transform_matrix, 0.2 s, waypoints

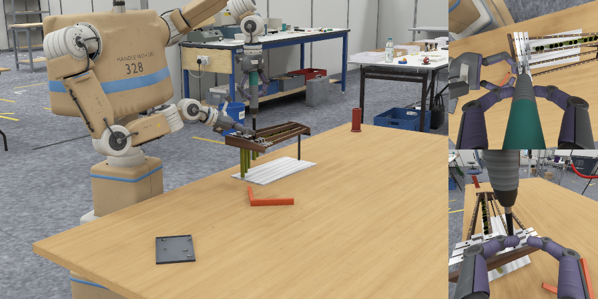R 402 153 181, 64 65 -41, 72 -70 0, 10, tips 0 -14 130, 0 13 130. L 396 179 286, 0 0 -100, 46 89 0, 24, tips 0 21 130, 0 -19 131. Base. Camera 1088 -1554 640, -40 87 -27, 91 41 -3
right matrix: 0.288 0.716 0.636 0.402 0.297 -0.698 0.651 0.153 0.910 0.001 -0.414 0.181; gripper: 0.010; thumb: 0.000 -0.014 0.130; index: 0.000 0.013 0.130
left matrix: -0.889 0.457 0.003 0.396 0.457 0.889 -0.002 0.179 -0.003 0.000 -1.000 0.286; gripper: 0.024; thumb: 0.000 0.021 0.130; index: 0.000 -0.019 0.131
base: 0.000 0.000 0.000

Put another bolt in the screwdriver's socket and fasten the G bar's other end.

right matrix: 0.288 0.716 0.636 0.402 0.296 -0.698 0.652 0.153 0.911 0.000 -0.413 0.181; thumb: 0.000 -0.013 0.130
left matrix: -0.889 0.457 0.003 0.397 0.457 0.889 -0.001 0.180 -0.004 0.001 -1.000 0.285; gripper: 0.009; thumb: 0.000 0.008 0.122; index: 0.000 0.002 0.118
